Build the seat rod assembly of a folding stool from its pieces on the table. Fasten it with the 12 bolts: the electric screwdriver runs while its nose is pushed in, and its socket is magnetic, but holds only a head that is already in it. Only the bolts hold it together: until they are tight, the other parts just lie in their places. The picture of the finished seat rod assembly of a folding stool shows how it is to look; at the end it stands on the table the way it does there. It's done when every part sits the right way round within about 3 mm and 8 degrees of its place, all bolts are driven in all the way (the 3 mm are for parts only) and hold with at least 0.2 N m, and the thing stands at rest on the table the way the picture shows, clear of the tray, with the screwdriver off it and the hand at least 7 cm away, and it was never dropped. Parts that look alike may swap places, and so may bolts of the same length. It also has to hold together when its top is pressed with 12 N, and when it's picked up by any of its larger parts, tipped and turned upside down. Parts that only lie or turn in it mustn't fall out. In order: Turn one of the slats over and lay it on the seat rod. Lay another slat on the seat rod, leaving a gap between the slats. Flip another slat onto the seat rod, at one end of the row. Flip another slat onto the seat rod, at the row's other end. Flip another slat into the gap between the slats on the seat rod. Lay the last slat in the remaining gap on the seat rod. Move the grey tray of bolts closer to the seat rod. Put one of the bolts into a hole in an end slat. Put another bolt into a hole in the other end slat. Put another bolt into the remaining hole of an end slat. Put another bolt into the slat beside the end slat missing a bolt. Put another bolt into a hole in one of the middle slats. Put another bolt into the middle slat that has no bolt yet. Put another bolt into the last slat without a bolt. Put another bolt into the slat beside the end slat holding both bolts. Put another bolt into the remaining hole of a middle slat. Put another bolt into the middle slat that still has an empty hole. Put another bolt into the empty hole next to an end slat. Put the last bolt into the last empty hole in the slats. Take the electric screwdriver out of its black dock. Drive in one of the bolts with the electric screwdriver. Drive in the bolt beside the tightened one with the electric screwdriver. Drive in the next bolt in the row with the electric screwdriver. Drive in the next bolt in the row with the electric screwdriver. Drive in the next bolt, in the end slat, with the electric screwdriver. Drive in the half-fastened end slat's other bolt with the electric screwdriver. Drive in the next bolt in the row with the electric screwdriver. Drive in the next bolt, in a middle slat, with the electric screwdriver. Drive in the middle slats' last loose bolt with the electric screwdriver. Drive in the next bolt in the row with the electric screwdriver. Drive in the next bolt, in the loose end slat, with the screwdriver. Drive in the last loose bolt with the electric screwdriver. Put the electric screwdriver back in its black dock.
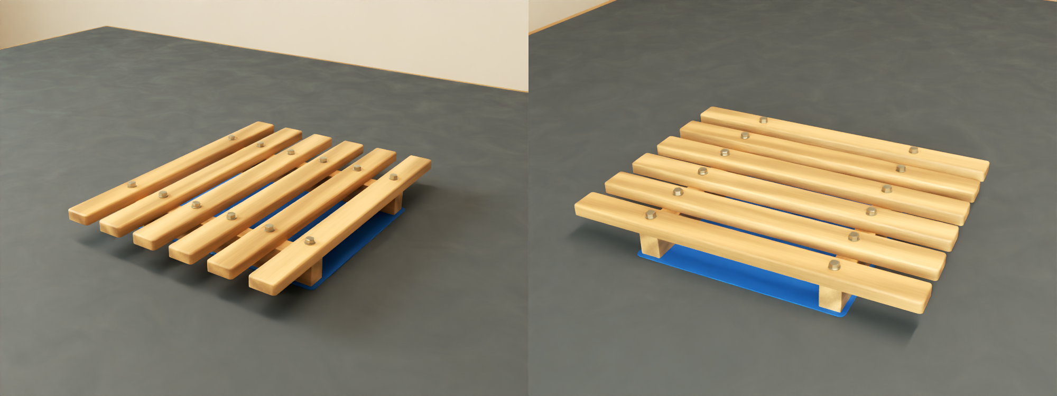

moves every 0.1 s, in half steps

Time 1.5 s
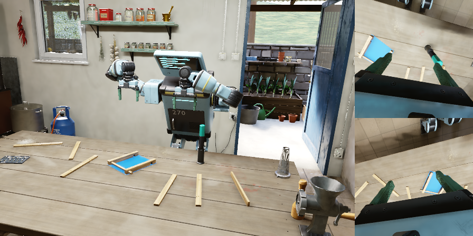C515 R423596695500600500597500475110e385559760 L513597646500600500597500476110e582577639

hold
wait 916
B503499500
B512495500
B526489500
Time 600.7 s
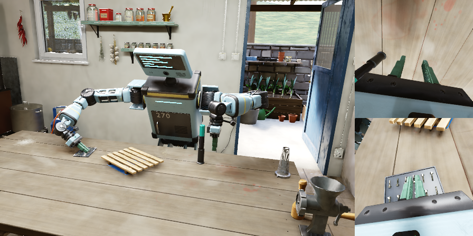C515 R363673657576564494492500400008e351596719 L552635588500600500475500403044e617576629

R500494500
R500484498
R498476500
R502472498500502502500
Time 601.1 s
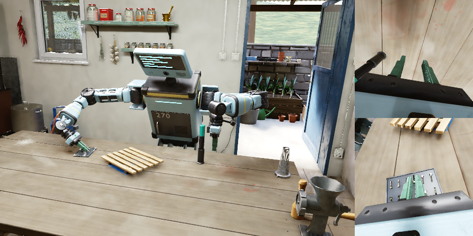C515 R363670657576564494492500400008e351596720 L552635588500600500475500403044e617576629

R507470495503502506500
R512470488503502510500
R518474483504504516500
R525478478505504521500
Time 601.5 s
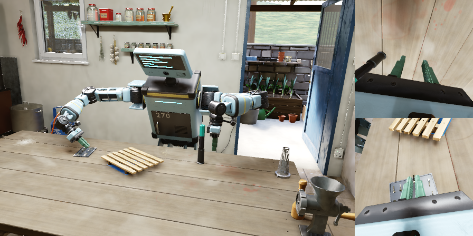C515 R365663655571570494489502401008e351594725 L552635588500600500475500403044e617576629

R530482473508506527500
R533484467509506531500
R535488462509506533500
R537490460511508533500
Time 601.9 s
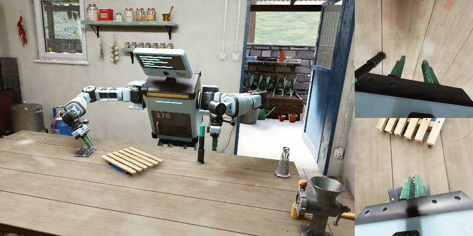C515 R373660648552585496484505401008e351593724 L552635588500600500475500403044e617576629

R537490462511508533500
R539492464509508535500e497486450
R539494464509508535500
R539492464509508535500
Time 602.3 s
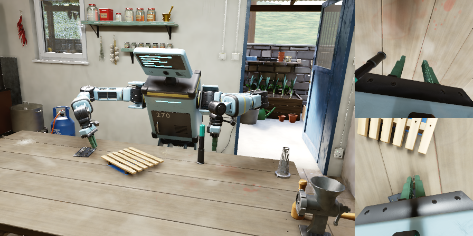C515 R381658639528596500476507403008e350590713 L552635588500600500475500403044e617576629

R541494464511508533500
R541494464511508533500e513480409
R539492464511508535500
R537490464509508535500
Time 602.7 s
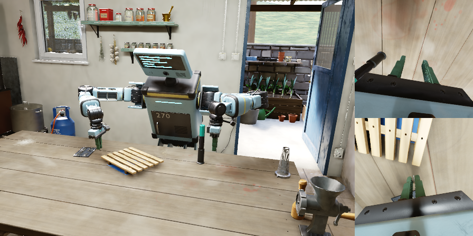C515 R390656631502600508468508405008e353586694 L552636588500600500475501403044e617577629

R537492466509508533500
R537498466511508533500
R537500464511506533500
R537502464511506533500
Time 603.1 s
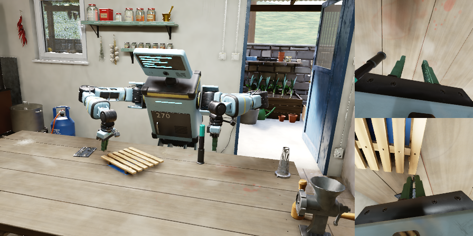C515 R398655623478596516461506408008e363583672 L552635588500600500475500403044e617577629

R537502466509506533500
R532504471508506529500
R527506476506506523500e558498441
R519510481504504516500 Le500500500
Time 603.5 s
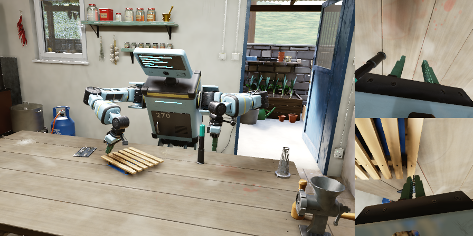C515 R405656617458588524455503411008e377583655 L552635588500600500475500403044e617576629

R512512488503502510500e530504471
R506514497503500506500
R503504495
hold
